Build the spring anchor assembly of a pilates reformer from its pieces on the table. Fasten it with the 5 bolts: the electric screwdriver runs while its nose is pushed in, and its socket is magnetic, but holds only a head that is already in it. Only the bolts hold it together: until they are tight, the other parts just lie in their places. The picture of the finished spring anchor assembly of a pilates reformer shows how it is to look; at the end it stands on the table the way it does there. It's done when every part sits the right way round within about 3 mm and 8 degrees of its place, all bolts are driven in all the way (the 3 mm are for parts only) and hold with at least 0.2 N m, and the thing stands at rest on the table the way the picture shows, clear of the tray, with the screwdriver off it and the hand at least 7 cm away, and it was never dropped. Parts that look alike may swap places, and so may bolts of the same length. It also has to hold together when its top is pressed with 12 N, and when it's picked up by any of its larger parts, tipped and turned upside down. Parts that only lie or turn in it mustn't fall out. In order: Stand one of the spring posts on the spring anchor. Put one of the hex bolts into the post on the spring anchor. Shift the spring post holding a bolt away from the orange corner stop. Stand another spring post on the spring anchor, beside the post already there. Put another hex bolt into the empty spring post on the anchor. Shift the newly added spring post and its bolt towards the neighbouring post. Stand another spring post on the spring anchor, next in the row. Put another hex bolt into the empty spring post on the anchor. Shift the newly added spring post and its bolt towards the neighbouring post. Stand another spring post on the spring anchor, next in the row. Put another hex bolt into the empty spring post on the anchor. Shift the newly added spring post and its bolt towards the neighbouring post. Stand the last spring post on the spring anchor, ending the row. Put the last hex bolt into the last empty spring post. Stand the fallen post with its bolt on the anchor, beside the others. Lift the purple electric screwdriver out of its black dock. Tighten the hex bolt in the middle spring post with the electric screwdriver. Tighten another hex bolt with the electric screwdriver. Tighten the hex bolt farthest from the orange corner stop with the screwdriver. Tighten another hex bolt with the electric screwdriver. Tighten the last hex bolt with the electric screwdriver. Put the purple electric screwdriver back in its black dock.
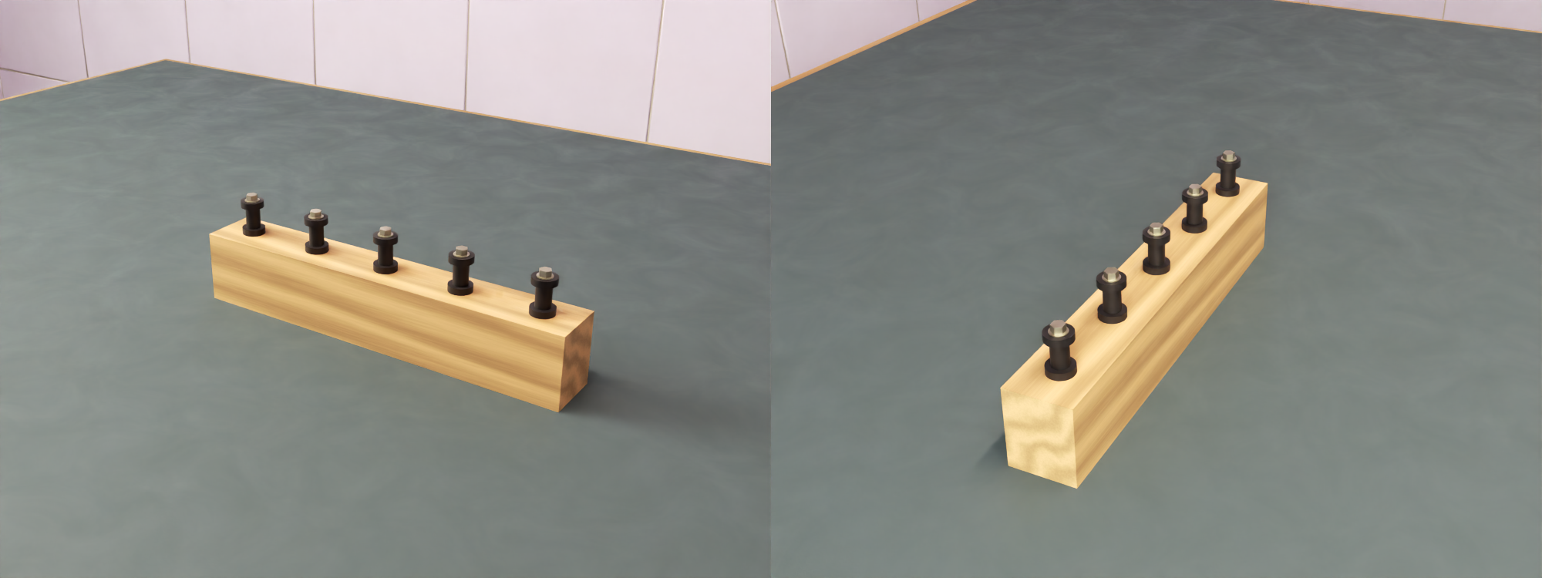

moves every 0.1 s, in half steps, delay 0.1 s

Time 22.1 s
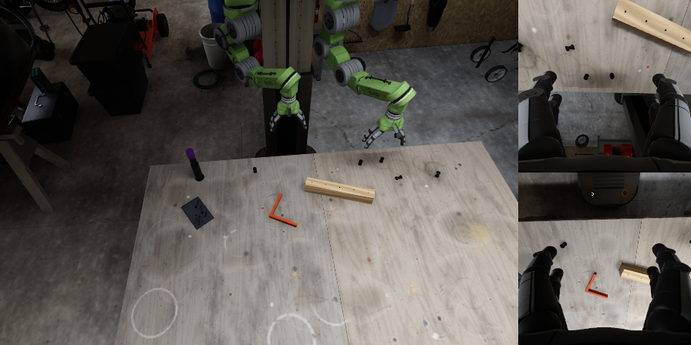C554 R515757494501600500600499504126t518426647i518574647m482574647r482426647e473722553 L612757464500600502400500496126t518574647i518426647m482426647r482574647e583718531

R498500502 L498498502
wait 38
Rt500501500i500499500m500499500r500501500 Lt500499500i500501500m500501500r500499500
R490502490500502500500t500507500i500494500m500494500r500506500 L508512500500510500500t500493500i500507500m500507500r500493500
R475508473500506500500t500512500i500488500m500488500r500512500 L520530498500524500500t500488500i500512500m500512500r500488500e509518494
R456516452500510500500t500511500i500489500m500489500r500511500 L533554492500542500500t500489500i500511500m500511500r500489500
R442522435500512500500t500509499i500490499m500490499r500510499 L541570491500556500500t500491500i500511500m500511500r500489500
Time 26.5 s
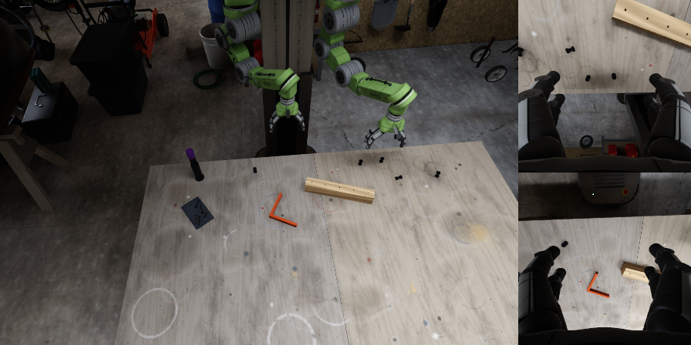C554 R513758492501600500600499502118t518433647i518567647m482567647r482433647e473723553 L614760464500600502400500504118t518567647i518433647m482433647r482567647e584720530

R434526425498514500500t500506500i500489500m500489500r500511500 L547582489498564500500t500494500i500511500m500511500r500489500
R433528423498514500500t500505500i500489500m500489500r500511500e508510463 L549588489498568498500t500495500i500511500m500511500r500489500
R433530421498514500500t500505500i500488500m500488500r500512500 L551590490498570498500t500495500i500511500m500511500r500489500e522546487
R432530419498514500500t500507500i500489500m500489500r500511500e503500450 L552590492498570498500t500493500i500511497m500511497r500489497
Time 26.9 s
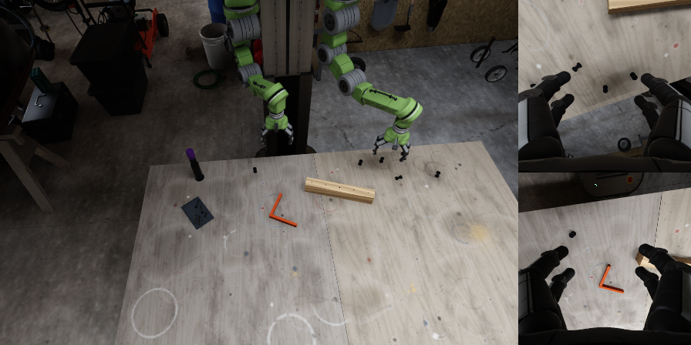C554 R501764477501600500600499493094t518443647i518553647m482553647r482447647e475726546 L623777462500600503411499545094t518557647i518447647m482447647r482553647e588730527

R430528419498516500500t500508500i500489500m500489500r500511500 L554588492498570498500t500492500i500511493m500511493r500489493e524524486
R431528421498516500500t500508500i500488500m500488500r500512500 L552590492498570498500t500492500i500512487m500512487r500488487
R427528424497516503500t500508500i500488500m500488500r500512500 L547584491498566498500t500492497i500512487m500512487r500488487
R422532429497516503500t500509500i500488500m500488500r500512500 L543580492498558498500t500491494i500511491m500511491r500489491e525506482
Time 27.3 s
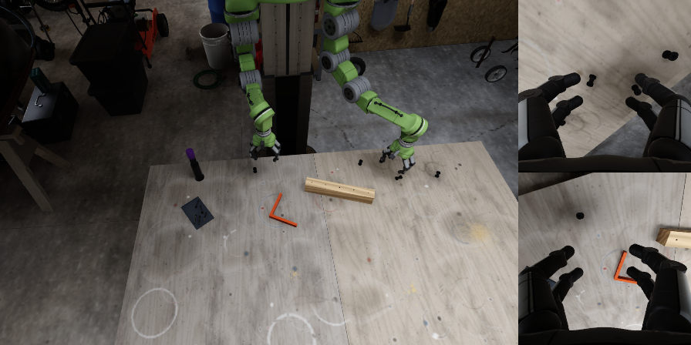C554 R487770460502600501598498482071t518452647i518540647m482540647r482460647e476727535 L635796461500600502443498582070t518548647i518462640m482462640r482538640e594736523

R414530439498514500500t500509500i500488500m500488500r500512500 L530564495498540498500t500491490i500511496m500511496r500489496
R406528449498514500500t500512500i500489500m500489500r500511500e475500454 L516546498497522497500t500490487i500509498m500509498r500491498
R402526457496516501500t500512500i500494500m500494500r500506500 L504526501t500489489i500506499m500506499r500494499
R403528461496516501500t500512500i500496500m500496500r500504500 L500510502t500491494
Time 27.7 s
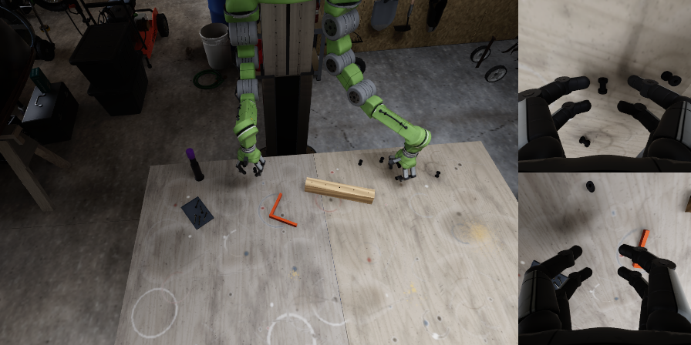C554 R470776447501600501596499472046t518464647i518526647m482526647r482474647e472728523 L642810459501600502470499595044t518535637i518475631m482475631r482525631e598737520

R403528461498516500500t500502499i500496499m500496499r500504499 Lt500493498
R403532461498514502500t500504498i500491497m500491497r500509497 L498498502500500500500t500495500
R405530460498514502500t500508497i500486495m500486495r500514495 L498498500t500495500
R410526463498514502500t500511498i500485495m500485495r500515495
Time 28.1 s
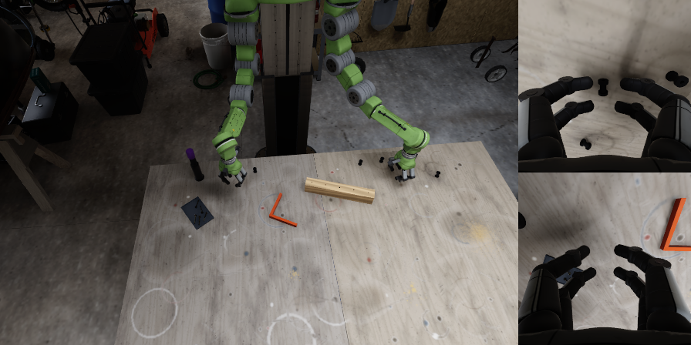C554 R450782439501600500592499462030t518473646i518520646m482520646r482480646e465728514 L642811460501600501471499596031t518525631i518478630m482478630r482522630e598738520

R423518470498512500500t500508498
R442512478496508501500t500498502i500512504m500512504r500488504e473486473
R465506490t500495503
R487502497498502502500
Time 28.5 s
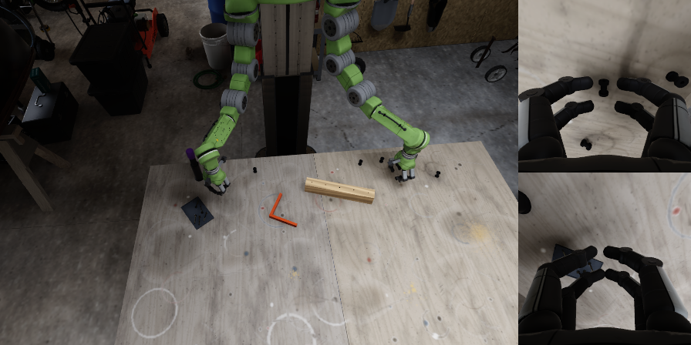C554 R434787432502600500589499454010t518482644i518508642m482509643r482491643e458726506 L642811459501600501471499596028t518522631i518478630m482478630r482522630e598738520

hold
hold
R500498502
hold
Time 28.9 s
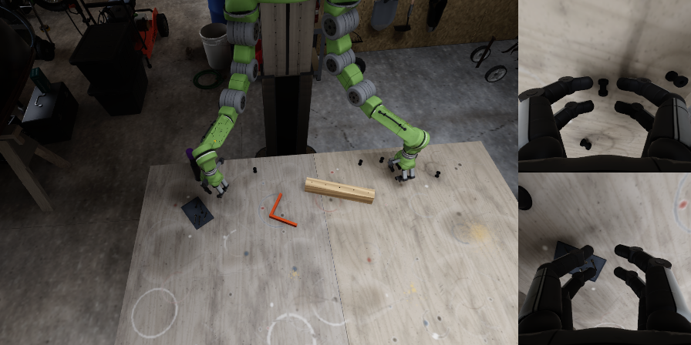C554 R432787431501600500589499453028t518478647i518522646m482522646r482478646e457726506 L642811460501600501471499596028t518522631i518478630m482478630r482522630e598738520

hold
hold
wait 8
L498510500i500502499m500502499r500498499
L495528495t500497499i500505498m500505498r500495498
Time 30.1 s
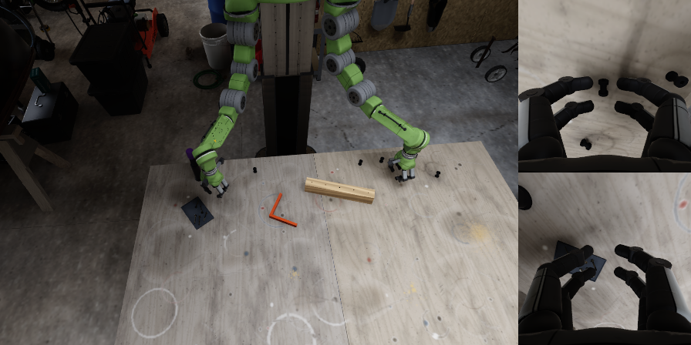C554 R432787431500600500589499454028t518478647i518522647m482522646r482478647e457726506 L642811459501600501471499596028t518522631i518478630m482478630r482522630e598738520

L492540494t500495498i500509497m500509497r500491497
L495544495t500494497i500510496m500510496r500490496
L496536499t500495498
L498526502t500503502i500494503m500494503r500506503
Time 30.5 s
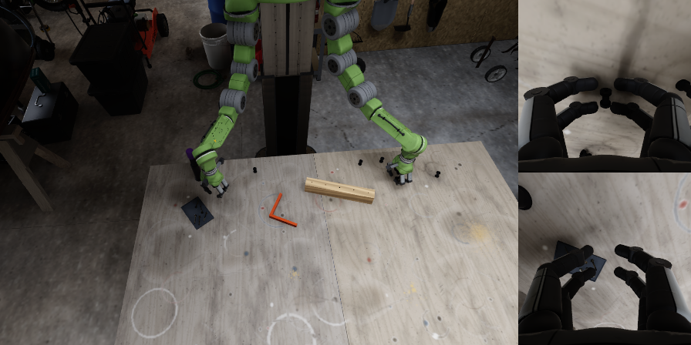C554 R432787431500600500589499454028t518478647i518522646m482522646r482478647e457726506 L641818458501600501471499596016t518517629i518486628m482486628r482514628e599738518

L498514502
Lm500492504
hold
hold
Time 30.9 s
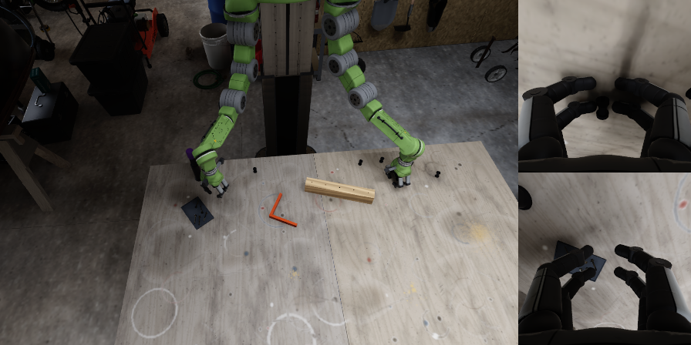C554 R432787431500600500589499454028t518478647i518522647m482522646r482478647e457726506 L641822458501600501471499596022t518520630i518481630m482481630r482519630e599739517

hold
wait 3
Lt500494500i500504500m500504500r500496500
Lt500493500i500505500m500505500r500495500
hold
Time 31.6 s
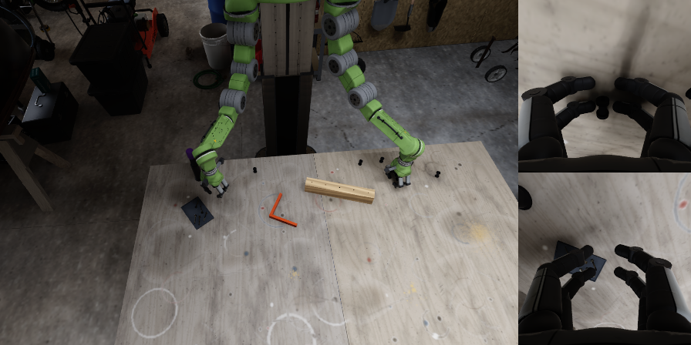C554 R432787431500600500589499454028t518478647i518522647m482522647r482478647e457726506 L641822458501600501471499596020t518517631i518482630m482482630r482518631e599739517

Lt500497500i500505500m500505500r500495500
Lt500498500i500505500m500505500r500495500
Lt500498500i500505500m500505500r500495500
Lt500497500i500505500m500505500r500495500
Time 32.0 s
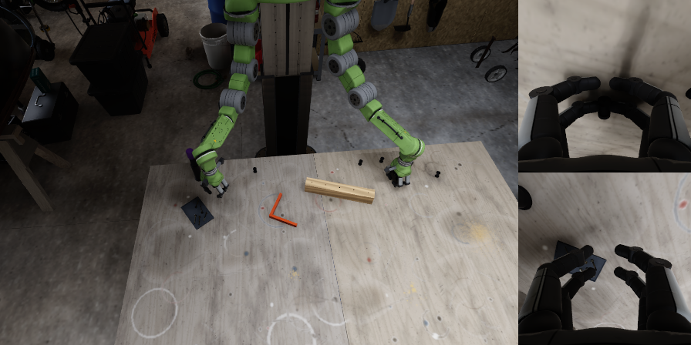C554 R432787431500600500589499454028t518478647i518522647m482522646r482478647e457726506 L641822458501600501471499596009t518513631i518488630m482487630r482513631e599739517

Lt500496500i500505500m500499500r500501500
Lt500496500i500505500m500499500r500501500
Lt500496500i500505500
Lt500496500
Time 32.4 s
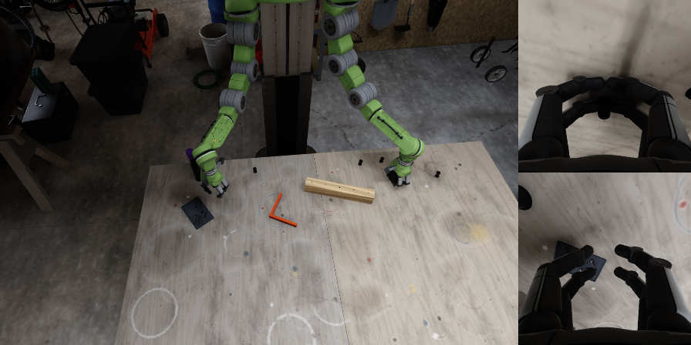C554 R432787431500600500589499454028t518478647i518522647m482522646r482478647e457726506 L641822458501600501471499596000t518508631i518493630m482487631r482513631e599739517

Lt500501500i500501500m500501500r500499500
Lt500500498i500502498m500503498r500497498
L500494502
L500482502t500498499i500503499m500504499r500496499
L500466502m500503499r500497499
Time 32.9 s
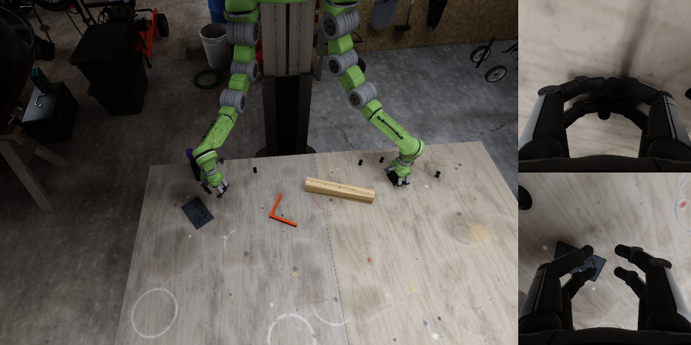C554 R432787431500600500589499454028t518478647i518522647m482522646r482478647e457726506 L641822458501600501471499596000t518508630i518495630m482488630r482512630e599739518

L500452502i500502499r500497499
L500446502
L500448502
L498462502
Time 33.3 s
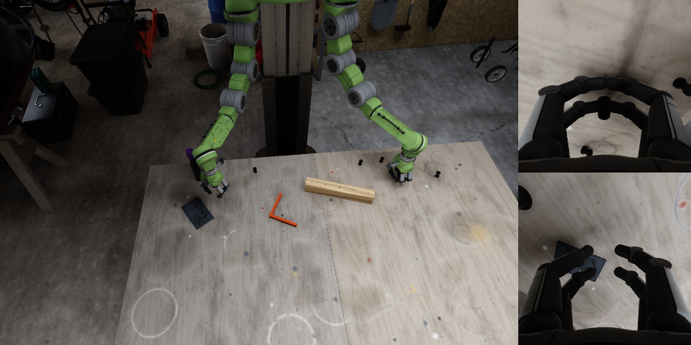C554 R432787431500600500589499454028t518478647i518522647m482522646r482478647e457726506 L641814458502600501471500596000t518508630i518495630m482488630r482512631e598738519

L498480500
hold
hold
hold
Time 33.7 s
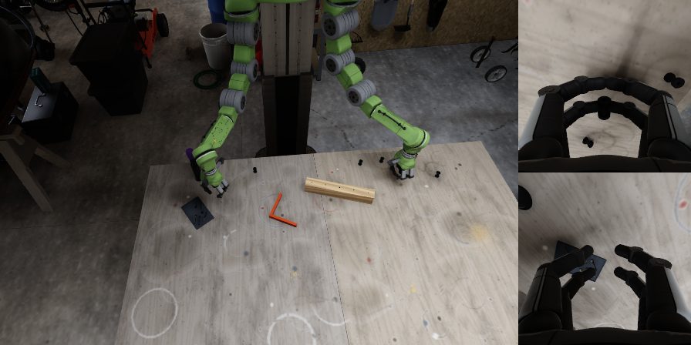C554 R432787431500600500589499454028t518478647i518522647m482522647r482478647e457726506 L641809458501600501471500596000t518508630i518495630m482488630r482512631e598737519

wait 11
L500498502
hold
Le500510498
hold
R498498502e499516496 L498498502e500520500
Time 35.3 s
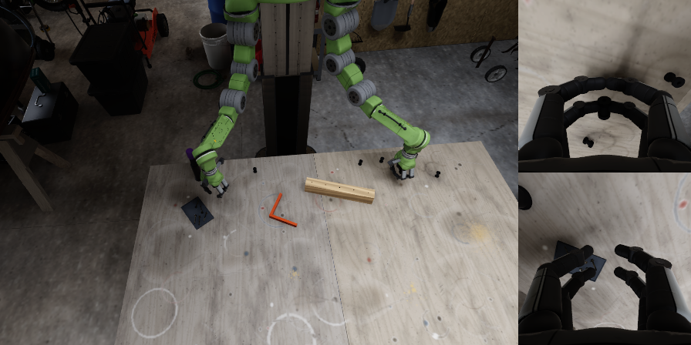C554 R432787431500600499589499453028t518478647i518522647m482522646r482478647e457726506 L641809458501600501471499596000t518508630i518495630m482488630r482512631e598737519

Le500522498
Re499522496 L498498502e500528498
R500496502e499518496 Le502526498
Re499522494 Le502528498
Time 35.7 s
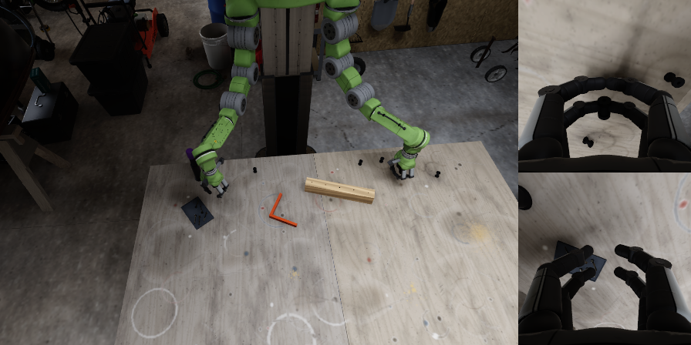C554 R432787431500600499589499453028t518478647i518522647m482522647r482478647e457730506 L641809458502600501471500596000t518508630i518495630m482488630r482512631e597742520

R500498502e499522494 Le502528498
Re499522494 Le501528496
Re499520494 Le503528495
Re498522492 Le503528495
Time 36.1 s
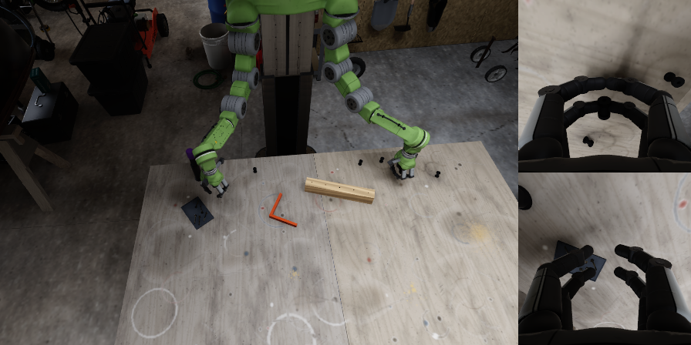C554 R432787431500600499589499454028t518478647i518522647m482522647r482478647e457734505 L641809458502600501471500596000t518508630i518495630m482488630r482512631e597748520

Le503528495
Le503526495
Re499516494 Le503522493
Le503520495
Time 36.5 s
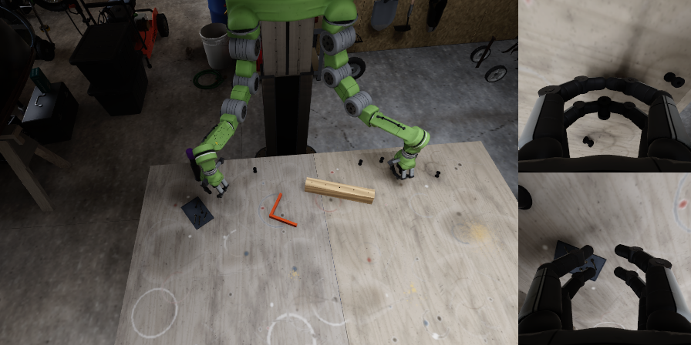C554 R432787431500600499589499454028t518478647i518522647m482522647r482478647e457738505 L641809458502600501471500596000t518508630i518495630m482488630r482512631e598754520

L500500502
R500500502e499512494 Le503514495
hold
Le501514496
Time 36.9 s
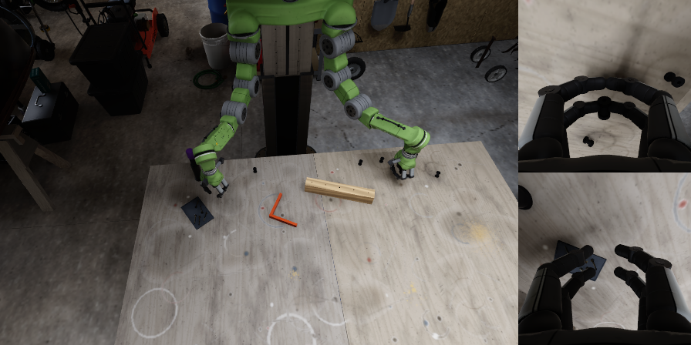C554 R432787431500600499588499453028t518478647i518522647m482522647r482478647e457741504 L641809458502600501471500596000t518508630i518495630m482488630r482512630e598757519

L498498500
R498502502 L498502502
hold
hold
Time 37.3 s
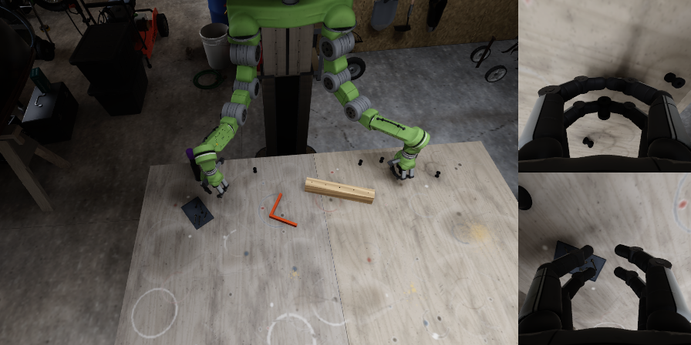C554 R432787431500600499589499453028t518478647i518522647m482522647r482478647e456742504 L641809458501600501471499596000t518508630i518495630m482488630r482512630e598759519

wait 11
L498498500
L491496498497498503500
L484494493495498505500
L475492491492498510500
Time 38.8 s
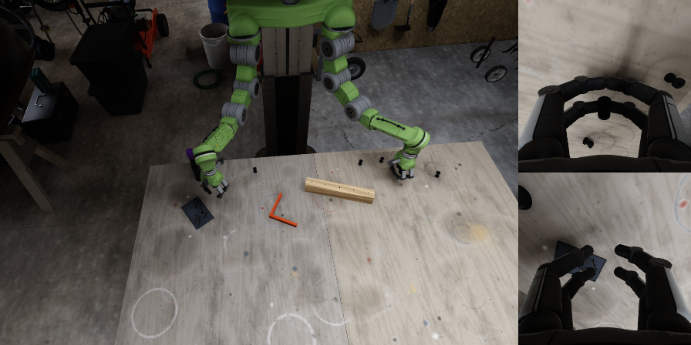C554 R432787431500600500589499453028t518478647i518522647m482522647r482478647e456742504 L640809458501600500470500595000t518508630i518495630m482488630r482512630e598759519

L466492487487500515500
L459488481484500520500
L450484477481498523500
L438482473478496528500
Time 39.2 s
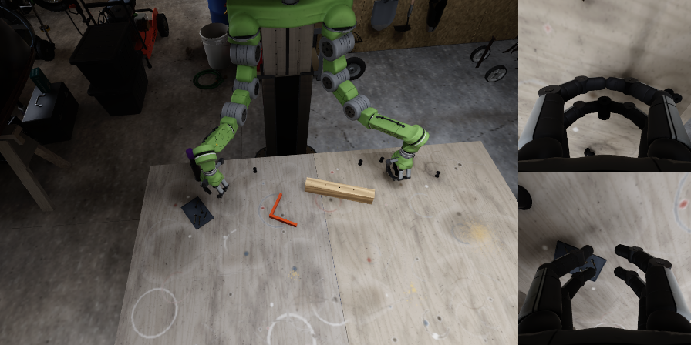C554 R432788431500600500589499453028t518478647i518522647m482522647r482478647e456742504 L634807454491599492469505595000t518508630i518495630m482488630r482512630e597759520

L432480470474496530500
L428480471471494535500
L424480472470492538500
L423480470469490542500
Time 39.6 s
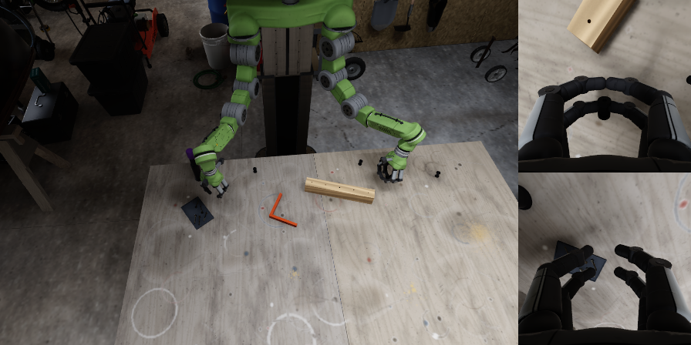C554 R432788431500600500589499453028t518478647i518522647m482522647r482478647e456742504 L620803447472593475464514592000t518508630i518495630m482488630r482512630e595760524

L423478466465488545500
L425478468464484549500
L426480472463480552500
L437484475463476554500
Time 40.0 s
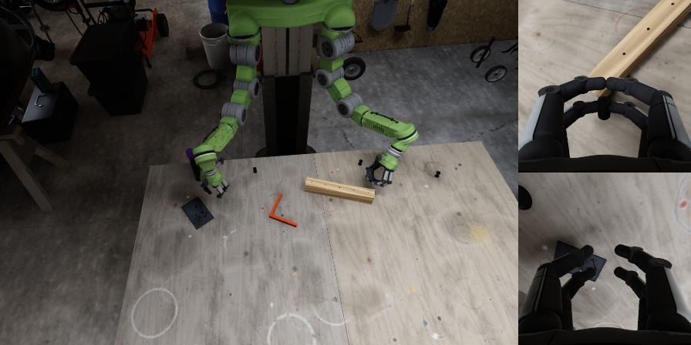C554 R432788431500600500589499453028t518478647i518522647m482522647r482478647e456742504 L603799440450573452451522584000t518508630i518495630m482488630r482512630e591764530

L450488481463472555500
L468488487466470557500
L484490491470468556500
L498492498473468553500
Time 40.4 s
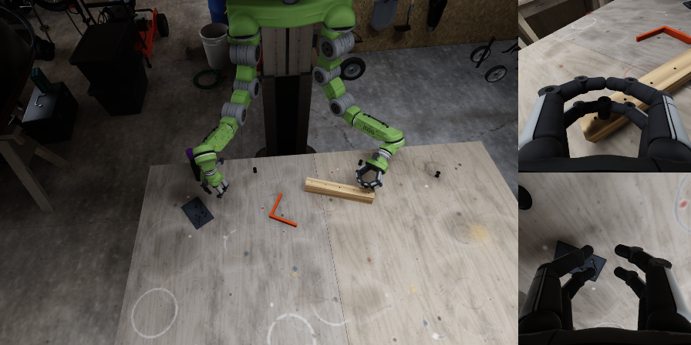C554 R432788431501600500589499453028t518478647i518522647m482522647r482478647e456742504 L592795434440537429429518568000t518508630i518495630m482488630r482512630e584771540

L507496505476468548500
L510508506482474537500
L509520504489484523500
L505518503
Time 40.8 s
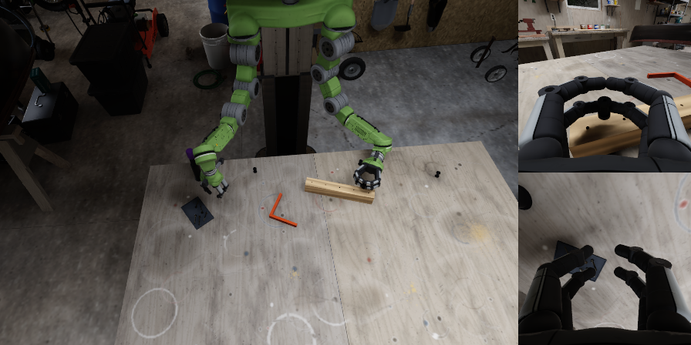C554 R432788431501600500589499453028t518478647i518522647m482522647r482478647e456742504 L592793433450506414414501550000t518508630i518495630m482488630r482512630e579775547

hold
hold
hold
hold
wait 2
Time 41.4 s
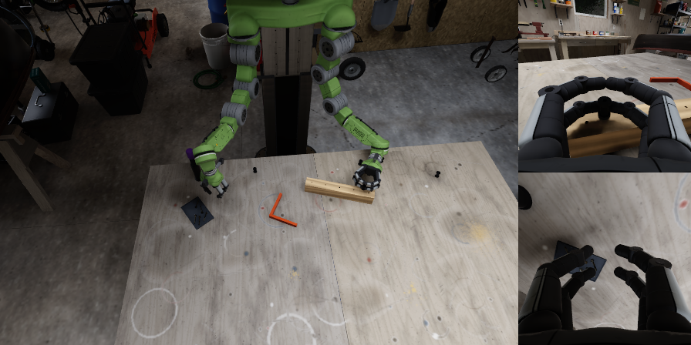C554 R432788431501600500589499453028t518478647i518522647m482522647r482478647e456742504 L593795433452502412412498548000t518508630i518495630m482488630r482512630e579776547

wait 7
L500502500
L501508496
L503512493
L503514493
L502514498
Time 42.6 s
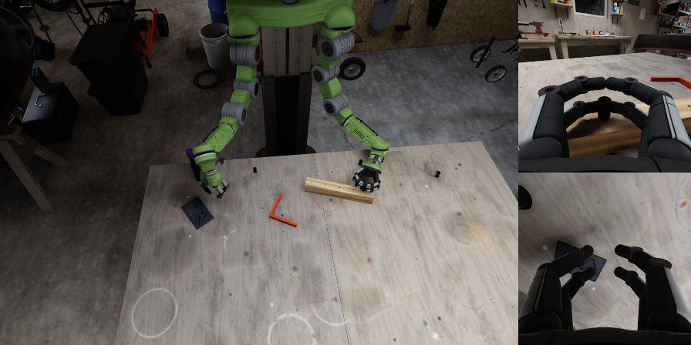C554 R432788431501600500589499453028t518478647i518522647m482522647r482478647e456742504 L593797432452502412412498548000t518508630i518495630m482488630r482512630e580776546

L500510500
L500506502
hold
L500500502t500499499
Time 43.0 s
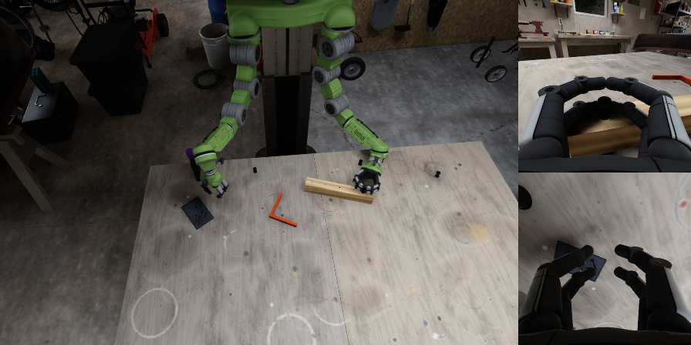C554 R432788431500600500589499453028t518478647i518522647m482522647r482478647e456742504 L593799432452502412412498548000t518508630i518495630m482488630r482512630e580776545

Lt500502500i500498500m500500499r500500499
Lt500507500i500491500m500496500r500504500
Lt500509500i500488500m500495500r500505500
Lm500495500r500505500
hold
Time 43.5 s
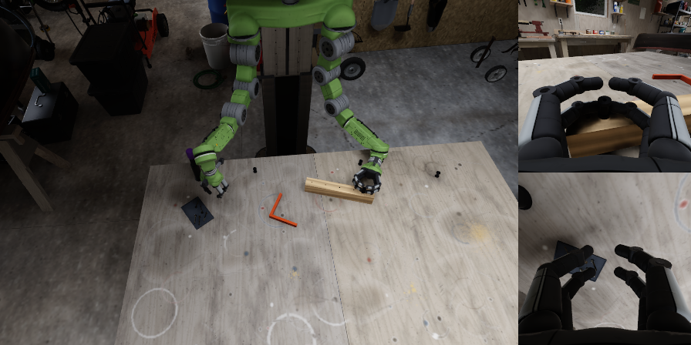C554 R432788431501600500589499453028t518478647i518522647m482522647r482478647e456742504 L593799432452502412412498548010t518514630i518488630m482485630r482515630e580776545

hold
hold
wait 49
L505496511
L515488529
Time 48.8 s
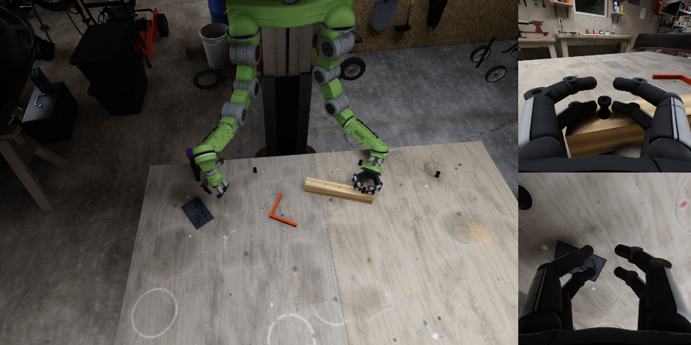C554 R432788431501600500589499453028t518478647i518522647m482522647r482478647e456742504 L593799432452502412412498548019t518517630i518482630m482482630r482518630e580776545

L519468539
L518440535498500500500
L511426522
L505434511
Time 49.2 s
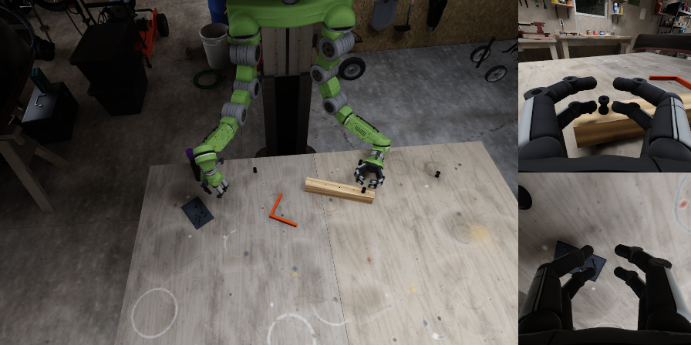C554 R432788431501600500589499453028t518478647i518522647m482522647r482478647e456742504 L597793438452502412412498548019t518517630i518482630m482482630r482518630e578776549

L501454504
hold
hold
L500500502
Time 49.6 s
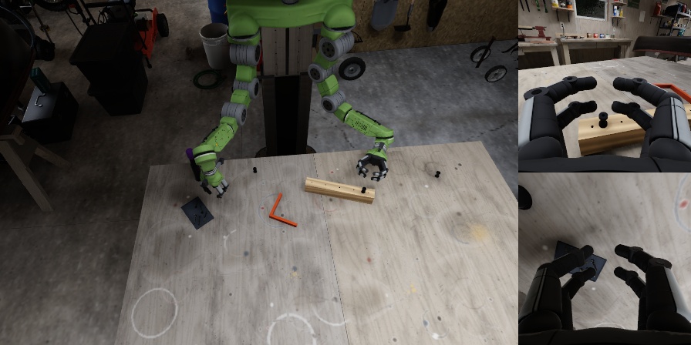C554 R432788431501600500589499453028t518478647i518522647m482522647r482478647e456742504 L597783439452502412412499548019t518517630i518482630m482482630r482518630e577774550

hold
hold
B500499500
B501493500
B501484500
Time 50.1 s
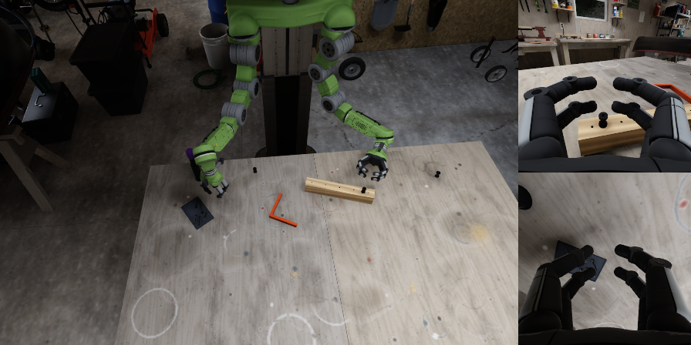C554 R432787431500600500589499453028t518478647i518522647m482522647r482478647e456742504 L597783439452502412412498548019t518517630i518482630m482482630r482518630e577774550

B502474500
B503465500
B504456500
B505448500
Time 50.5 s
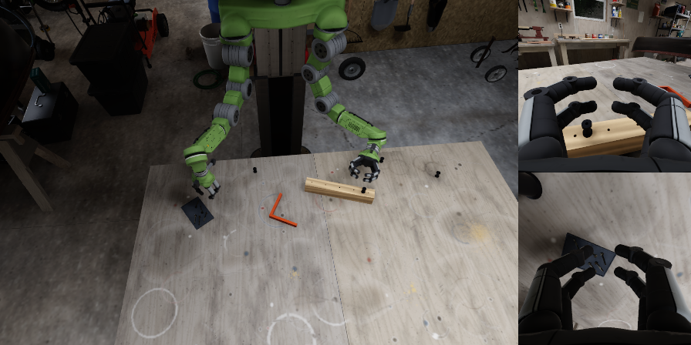C554 R421787430500600500589500453028t518478647i518522647m482522647r482478647e447742502 L586783438452502412412498548019t518517630i518482630m482482630r482518630e568774549

B505442500
B505438500
B505434500
B506432500
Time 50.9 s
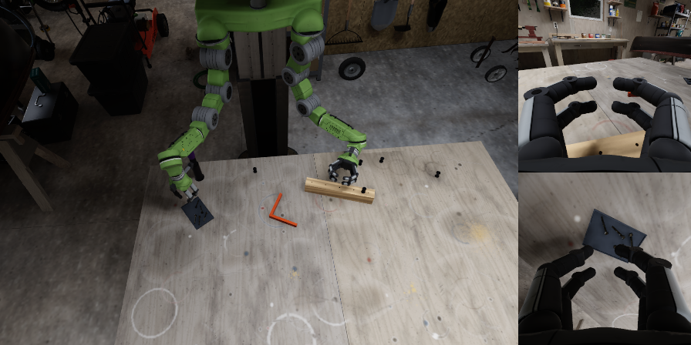C554 R397788427500600500589499453028t518478647i518522647m482522647r482478647e424742500 L562784435452502412412498548019t518517630i518482630m482482630r482518630e545774546

B506431500
B506433500
B505435500
B505439500
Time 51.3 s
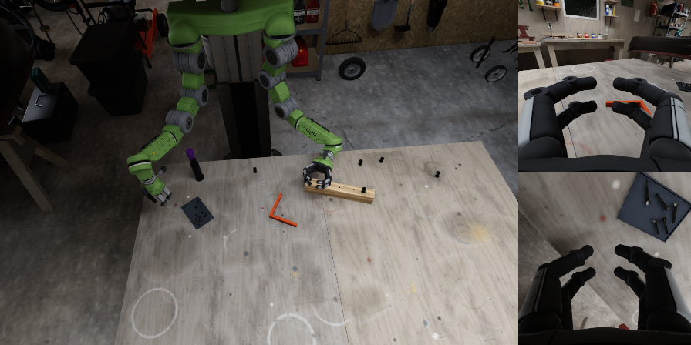C554 R368788424501600500589499454028t518478647i518522647m482522647r482478647e396742497 L533783432452502412412499548019t518517630i518482630m482482630r482518630e517774543

B505443500
B505450500
B504457500
B503466500
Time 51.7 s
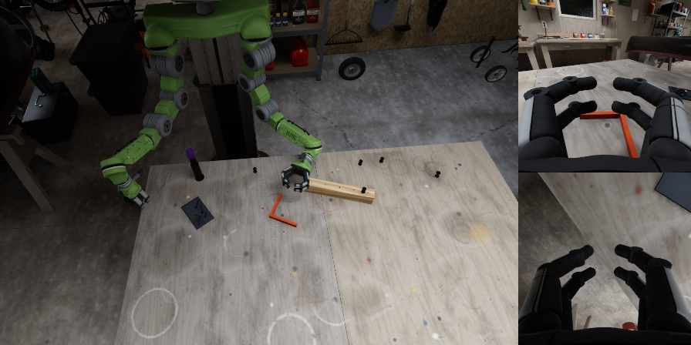C554 R345788421501600500589499453028t518478647i518522647m482522647r482478647e373742494 L511783429452502412412499548019t518517630i518482630m482482630r482518630e493774541

B502475500
B501486500
hold
hold
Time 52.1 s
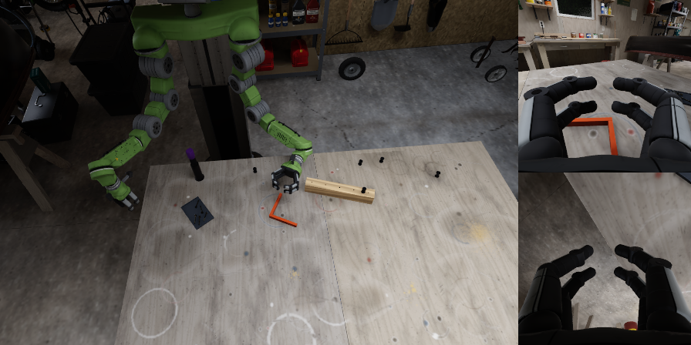C554 R336788420501600500589499453028t518478647i518522647m482522647r482478647e362742493 L502783428452502412412499548019t518517630i518482630m482482630r482518630e482774539

hold
hold
hold
hold
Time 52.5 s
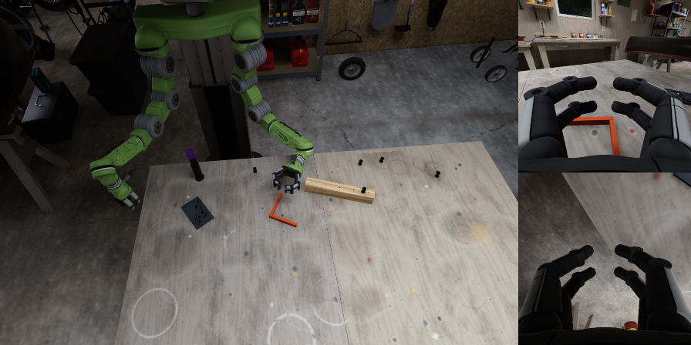C554 R338787420500600500589500454028t518478647i518522647m482522647r482478647e362742493 L503784428452502412412498548019t518517630i518482630m482482630r482518630e482774539

hold
hold
hold
hold
